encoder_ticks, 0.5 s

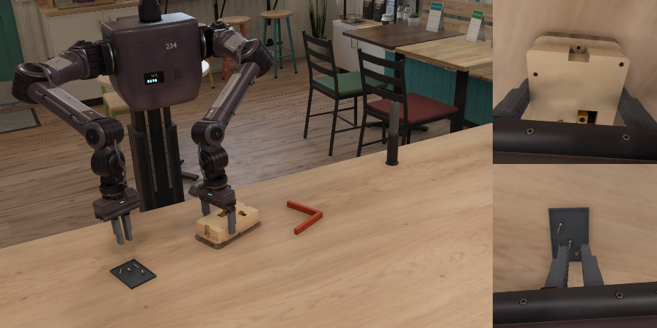R joints 96 42 -115 76 -65 7 -74, 585 -284 884, 10 3 -99, 35 -94 1, 15. L joints 92 1 -127 72 -56 13 -86, 509 9 803, 0 1 -100, -94 -34 0, 98. Torso joints 741. Base. Camera 1919 -507 1662, -84 36 -41, 42 91 -5
3142,2520,741,2916,1309,2128,1206,15,3095,2060,608,2863,1413,2191,1068,98,741,0,0,2048

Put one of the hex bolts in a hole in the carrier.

3142,2520,741,2916,1309,2128,1206,15,3101,2062,612,2868,1409,2194,1070,86,741,0,0,2048
